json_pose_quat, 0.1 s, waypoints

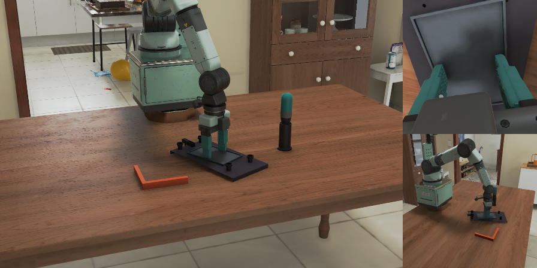R 472 14 32, 0 0 -100, 50 -86 0, 64. Camera 1975 -529 685, -89 30 -35, 32 95 -1
{"arm": {"position": [0.472, 0.014, 0.032], "rotation": [0.002, -0.966, -0.260, 0.001], "gripper": 0.064}}

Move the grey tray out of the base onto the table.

{"arm": {"position": [0.471, 0.015, 0.029]}}
